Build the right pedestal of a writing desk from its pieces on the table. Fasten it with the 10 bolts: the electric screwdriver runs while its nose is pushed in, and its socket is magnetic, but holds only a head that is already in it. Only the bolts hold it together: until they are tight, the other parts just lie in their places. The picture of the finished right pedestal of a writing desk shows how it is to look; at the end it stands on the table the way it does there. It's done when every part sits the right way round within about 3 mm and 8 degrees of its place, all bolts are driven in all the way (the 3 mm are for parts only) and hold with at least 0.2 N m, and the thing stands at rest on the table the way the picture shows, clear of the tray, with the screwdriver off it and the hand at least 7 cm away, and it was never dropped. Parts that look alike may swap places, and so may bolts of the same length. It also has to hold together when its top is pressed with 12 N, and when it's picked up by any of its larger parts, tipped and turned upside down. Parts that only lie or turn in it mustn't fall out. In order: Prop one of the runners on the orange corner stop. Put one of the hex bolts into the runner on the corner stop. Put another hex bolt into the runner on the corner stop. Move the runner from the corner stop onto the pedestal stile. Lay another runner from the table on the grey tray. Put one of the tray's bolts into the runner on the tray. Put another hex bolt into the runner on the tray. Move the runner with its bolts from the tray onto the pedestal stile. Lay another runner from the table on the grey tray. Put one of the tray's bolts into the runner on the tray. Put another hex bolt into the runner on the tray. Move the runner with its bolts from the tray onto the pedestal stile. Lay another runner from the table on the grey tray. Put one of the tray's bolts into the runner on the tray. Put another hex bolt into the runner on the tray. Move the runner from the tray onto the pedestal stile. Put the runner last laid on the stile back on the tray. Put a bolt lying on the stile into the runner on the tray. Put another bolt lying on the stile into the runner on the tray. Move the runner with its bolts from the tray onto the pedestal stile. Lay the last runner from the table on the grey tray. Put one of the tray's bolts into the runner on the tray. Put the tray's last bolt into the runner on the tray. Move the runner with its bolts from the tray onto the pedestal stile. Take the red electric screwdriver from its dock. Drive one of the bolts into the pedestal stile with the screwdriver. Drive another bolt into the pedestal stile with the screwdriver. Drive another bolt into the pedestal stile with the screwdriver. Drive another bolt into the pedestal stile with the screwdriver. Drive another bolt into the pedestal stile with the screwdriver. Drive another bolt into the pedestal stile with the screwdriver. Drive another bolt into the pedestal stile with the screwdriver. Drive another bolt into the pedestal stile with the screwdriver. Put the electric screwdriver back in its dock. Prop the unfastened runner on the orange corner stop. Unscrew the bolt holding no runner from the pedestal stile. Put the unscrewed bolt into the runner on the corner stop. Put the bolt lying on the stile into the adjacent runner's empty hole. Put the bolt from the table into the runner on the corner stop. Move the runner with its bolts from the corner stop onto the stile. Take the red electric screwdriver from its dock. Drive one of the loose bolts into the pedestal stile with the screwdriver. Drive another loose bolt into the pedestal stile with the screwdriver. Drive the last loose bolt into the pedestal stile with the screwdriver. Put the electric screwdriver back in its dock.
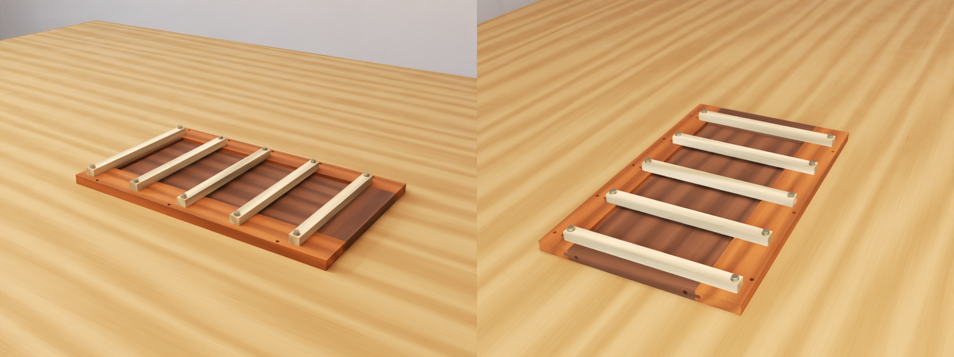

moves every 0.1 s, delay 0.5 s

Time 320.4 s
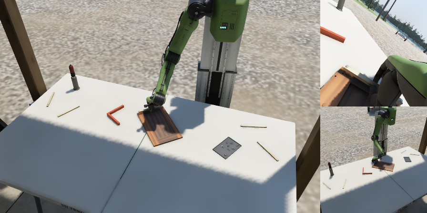C540 R485791590495599513468486594000t518536606i519555608m506544564r490542557e521707617

hold
hold
hold
hold
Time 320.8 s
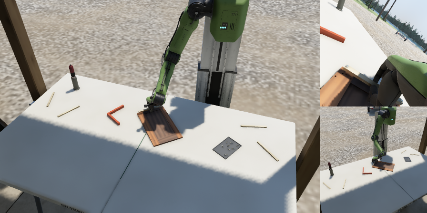C540 R485791590495599513468486594000t518536606i519555608m506544564r490542557e521707617

R500500500499499500500
R500502500498498500500
R500503499497498500500
R501503499497499500500
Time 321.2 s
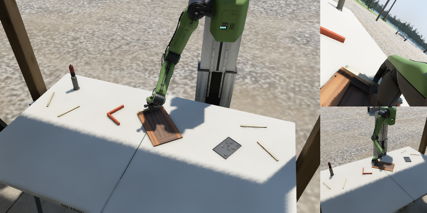C540 R485791590495599513468486594000t518537606i519555608m506544564r490542557e521707617

R501503499
R500504500499500500500
R500504500499500500500
R500504500
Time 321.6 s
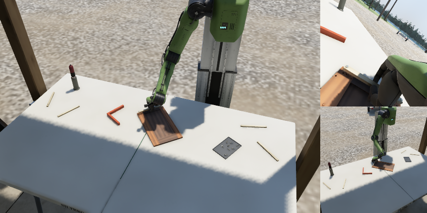C540 R485792590495599511466488593000t518537606i519555608m506544564r490542557e521707619

R500502500499500500500
hold
hold
hold
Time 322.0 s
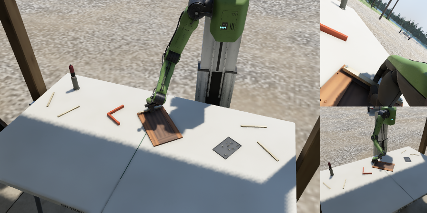C540 R485793590495600508465490593000t518537606i519555608m506544564r490542557e521707619

hold
hold
hold
hold
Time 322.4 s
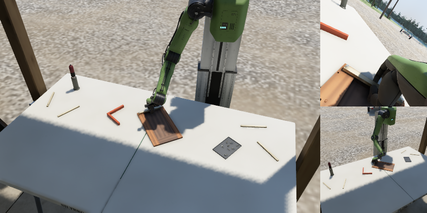C540 R485794590495600507465491593000t518537606i519555608m506544564r490542557e522707619

hold
hold
hold
hold
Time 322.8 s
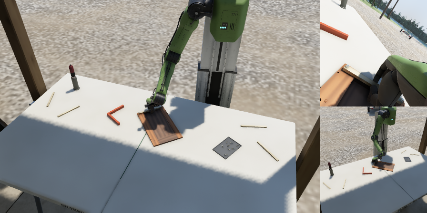C540 R485794590495600507465491593000t518537606i519555608m506544564r490542557e522707619

hold
hold
hold
hold
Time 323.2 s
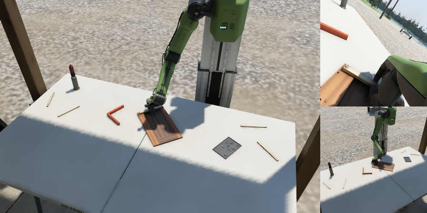C540 R485794590495600507465491593000t518537606i519555608m506544564r490542557e522707619

hold
hold
hold
hold
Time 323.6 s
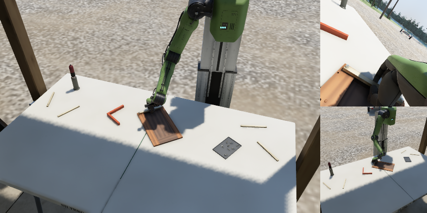C540 R485794590495600507465491593000t518537606i519555608m506544564r490542557e522707619

hold
R501501499501501500500
R501501499501502500500
R500500499501502500500
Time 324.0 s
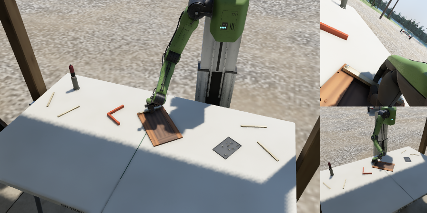C540 R485794590495600507465491593000t518537606i519555608m506544564r490542557e522707619

hold
hold
hold
hold
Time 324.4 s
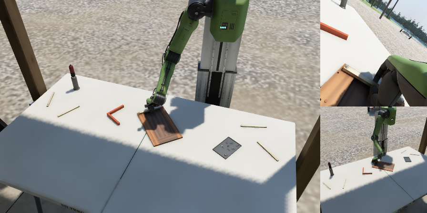C540 R485794590495600508466491594000t518537606i519555608m506544564r490542557e522708618

hold
hold
hold
hold
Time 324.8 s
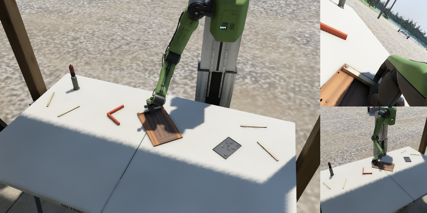C540 R485794590495599509468490594000t518537606i519555608m506544564r490542557e522708617

hold
hold
hold
hold
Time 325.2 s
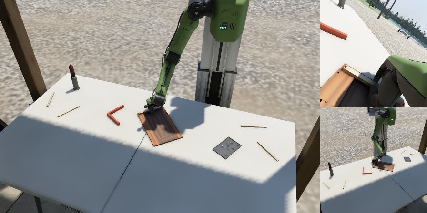C540 R485794590495599509467490594000t518537606i519555608m506544564r490542557e522708617

hold
hold
hold
hold
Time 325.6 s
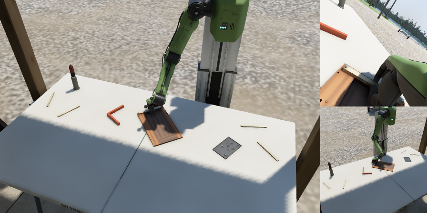C540 R485794590495599509467490594000t518537606i519555608m506544564r490542557e522708617

hold
hold
hold
hold
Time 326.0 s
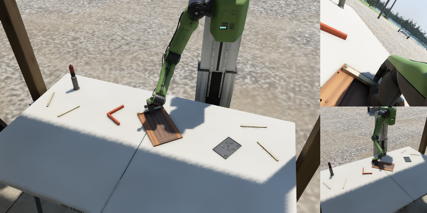C540 R485794590495599509467490594000t518537606i519555608m506544564r490542557e522708617

hold
hold
hold
R501500500
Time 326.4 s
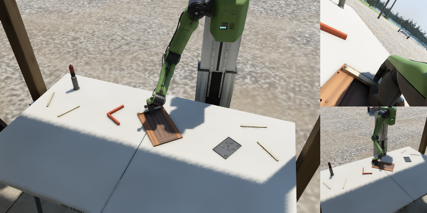C540 R485794590495599509467490594000t518537606i519555608m506544564r490542557e522708617

R501501500
hold
R500501500t501503499
hold
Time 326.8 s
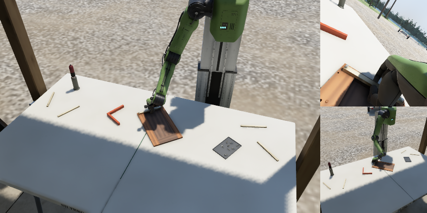C540 R485794590495599509467490594000t518537606i519555608m506544564r490542557e522708617

R500501500
R500500500t500503499
hold
hold
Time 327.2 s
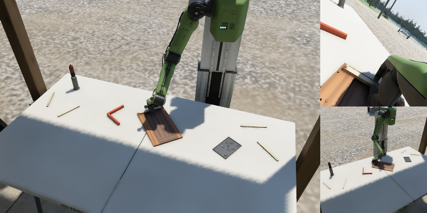C540 R485794590495599509468490594000t518537606i519555608m506544564r490542557e522708617

hold
hold
hold
hold
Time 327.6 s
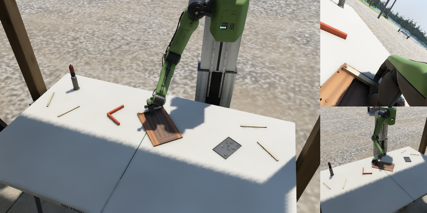C540 R485795590495599509468490594000t518537606i519555608m506544564r490542557e522708617

hold
hold
hold
hold
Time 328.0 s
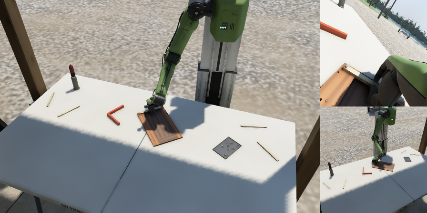C540 R485795590495599509468490594000t518537606i519555608m506544564r490542557e522708617

hold
hold
hold
hold
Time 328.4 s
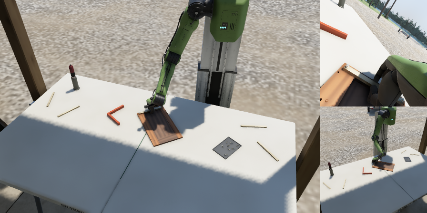C540 R485795590495599509468490594000t518537606i519555608m506544564r490542557e522708617

hold
hold
hold
hold
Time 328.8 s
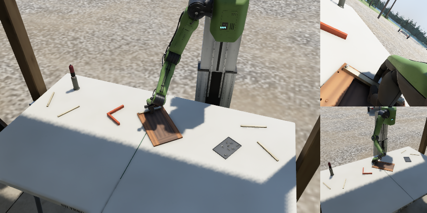C540 R485795590495599509468490594000t518537606i519555608m506544564r490542557e522708617

hold
hold
hold
hold
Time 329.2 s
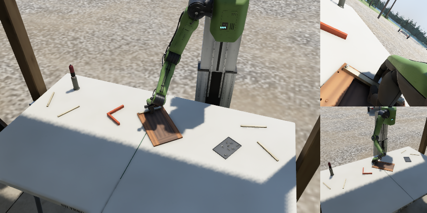C540 R485795590495599509468490594000t518537606i519555608m506544564r490542557e522708617

hold
Rt500502499i500498499
Rt500501500i500499500
Rt500499500i500501500
Rt500497501i500503500
Rt500496501i499504500
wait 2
Rt500498500i500501500
Rt500496501i500504500m500499503r500499503
Rt500495501m500500506r500499505
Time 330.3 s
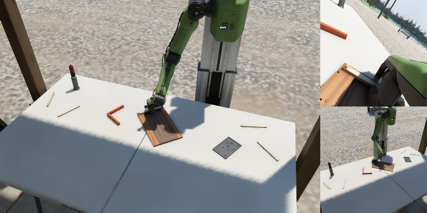C540 R485794590495599509468490594001t518535606i519557608m506544564r490542557e522708617

Rt500496500m500499507r500498506
Rt500498500m500500506r500499505
Rt500501500m500500504
Rt500502500r500500502
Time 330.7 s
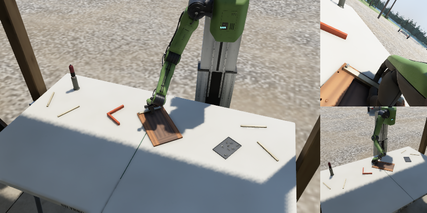C540 R485795590495599509468490594006t518532606i518560608m506544565r490542558e522708617

R500498500
R500496500
R500492500500499501500t500501500
R500485500501499501500
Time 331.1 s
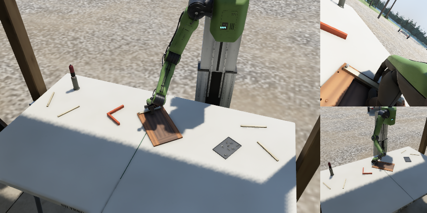C540 R485795590495599509468490594010t518528606i518563608m506543572r490540564e522708617

R500478500502499502500
R500472499502499503500
R500475499501499502500
R500487500
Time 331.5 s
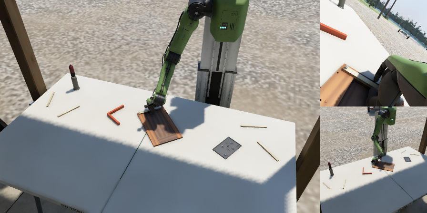C540 R485793590495599509467490594009t518530606i518563608m506544574r490540566e521707618

R500497500
R500500499500500500500
hold
R500500500
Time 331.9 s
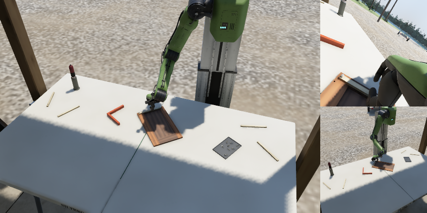C540 R485782589491599511466487593008t518531606i518563608m506544574r490540566e520706623

hold
hold
hold
hold
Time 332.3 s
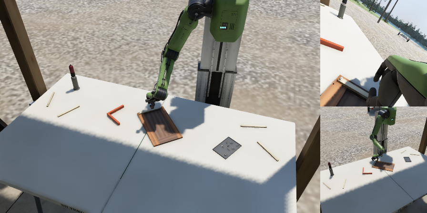C540 R485781589491599511466486593008t518531606i518563608m506544574r490540566e519706623

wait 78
R495497497
R489492494501500501500
R479485489502499502500
R471480485502499503500
R465476483502499504500
R463474482502499504500
R463472482501500504500
R463472482500500505500
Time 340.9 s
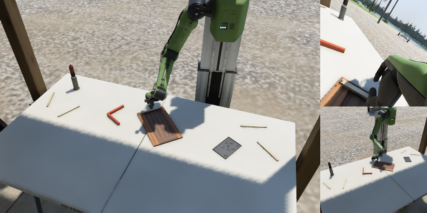C540 R482779588490599512466485593008t518531606i518563608m506544574r490540566e516705621

R464473484500500504500
R466475485499500504500
R473479488499499503500
R482484492499499502500
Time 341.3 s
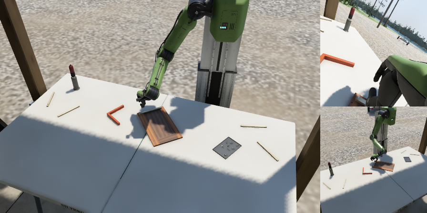C540 R466768580484598515465481592008t518531606i518563608m506544574r490540566e508701613

R491491496
R497497499
hold
hold
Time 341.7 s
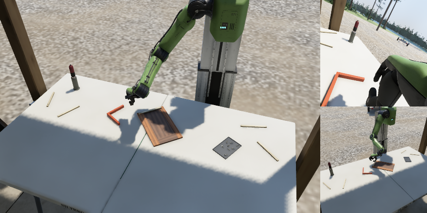C540 R451757573478597514466479592008t518531606i518563608m506544574r490540566e500696606

hold
hold
B492500500
B478500500
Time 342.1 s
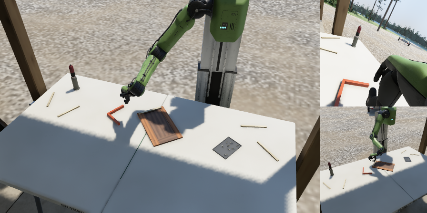C540 R447754571477596513466479592008t518531606i518563608m506544574r490540566e499695605

B463500500
B452500500
B446500499
B447500499
R500500499 B454500500
R500500497 B466500500
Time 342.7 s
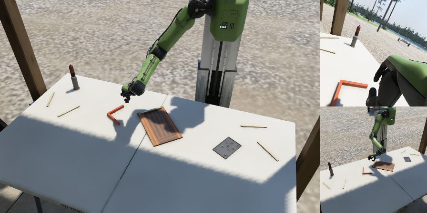C540 R448755578477596514466479592008t518531606i518563608m506544574r490540566e500695614

B482500500
B495500502
R501501494 B501500507
R502500491499499499500 B501500515
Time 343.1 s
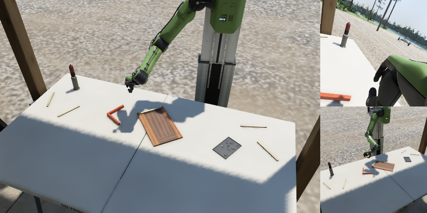C540 R452754602477596513466480592008t518531606i518563608m506544574r490540566e503695636

R505498490498498499500 B500500523
R507496490498497498500 B500500530
R507496490498497498500 B500500536
R506498488498497498500 B500500543
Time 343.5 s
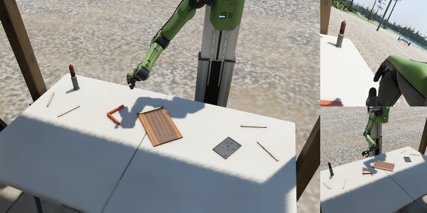C540 R453754605477597513465480592008t518531606i518563608m506544574r490540566e504695640

R506499488498497498500 B500500549
R507498489498497498500 B500500555
R508497491499498498500 B500500561
R508497492499498498500 B500500565
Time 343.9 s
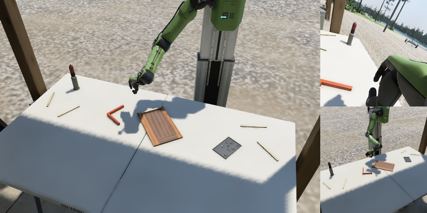C540 R461753588478597507454483587008t518531606i518563608m506544574r490540566e507695630

R507498493499498498500 B500500569
R506499494499498499500 B500500573
R506499495499498499500 B500500577
R506499496499498498500 B500500580
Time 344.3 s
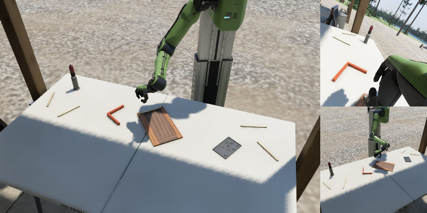C540 R475753564480598501439487578008t518531606i518563608m506544574r490540566e511695618

R506499497 B500500582
R505499497500499499500 B500500583
B500500583
R502500499 B500500584
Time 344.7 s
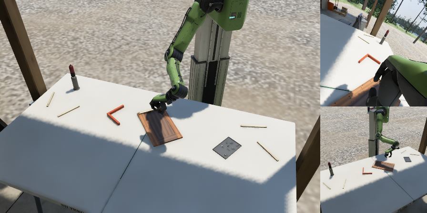C540 R504752534484599495419490558008t518531606i518563608m506544574r490540566e526696594

B500500583
B500500582
R499499501 B500500580
R498500501 B500500578
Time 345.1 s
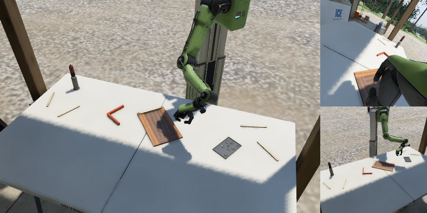C540 R540752512488599491407491535008t518531606i518563608m506544574r490540566e545696577

R496500501499501501500 B500500575
R495501500 B500500570
R493501500499501501500 B500500566
R492501500500502502500 B500500561
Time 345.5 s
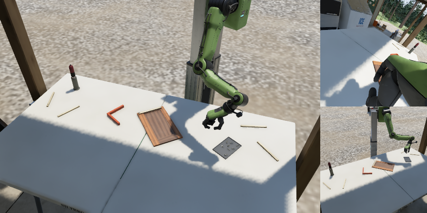C540 R578751502490599488401491510008t518531606i518563608m506544574r490540566e567696565

R492501499500502502500 B500500556
R491501499499502502500 B500500550
R490501499499502502500 B500500544
R489501498499502502500 B500500537
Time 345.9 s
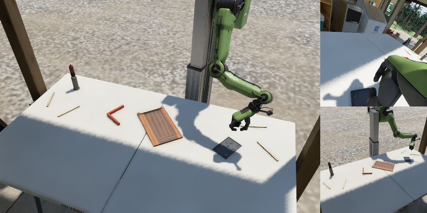C540 R610752500492599485401490490008t518531606i518563608m506544574r490540566e586696560

R488502497498503502500 B500500530
R488502497498503502500 B500500523
R488502497499503502500 B500500517
R487502496499503503500 B500500509
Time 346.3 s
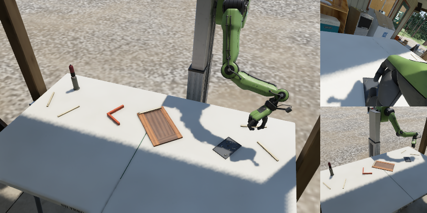C540 R630752502490598483403487478008t518531606i518563608m506544574r490540566e600696558

R487502496498503502500 B499500503
R488502497498503502500 B494500500
R491502498 B486500499
R493500499 B479500499
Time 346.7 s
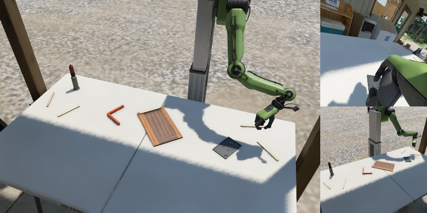C540 R636753503488597481405483475008t518531606i518563608m506544574r490540566e606695557

R496499501500500500500 B471500500
B464500500
B458500500
B452500500
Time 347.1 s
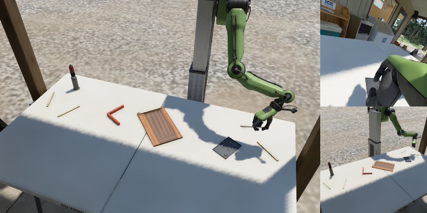C540 R630754502484596479404480479008t518531606i518563608m506544574r490540566e602695558

B447500500
B442500500
B437500500
B434500501
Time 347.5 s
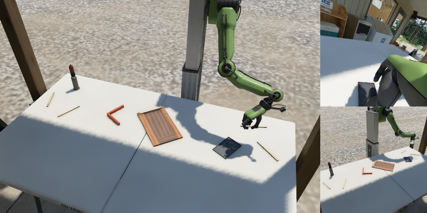C540 R615754506484596479404479479008t518531606i518563608m506544574r490540566e588695562

B431500501
B430500500
B429500500
B429500500
